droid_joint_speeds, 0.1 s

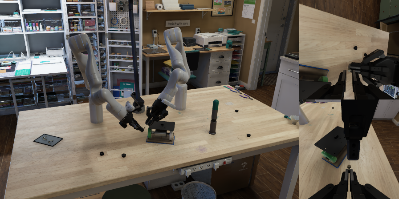R joints -20 41 -23 106 -42 46 125, 500 -152 138, 0 69 -73, 100 1 0, 3. L joints 44 39 25 90 -62 55 12, 506 -95 177, 1 -58 -82, 0 -82 58, 13. Camera 1773 -578 891, -86 33 -39, 35 94 1

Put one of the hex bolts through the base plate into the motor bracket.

[-0.05, 0.02, -0.02, 0.01, -0.02, 0.01, 0.06, 1.00, 0.00, 0.00, 0.00, 0.00, 0.00, 0.00, 0.00, 0.85]
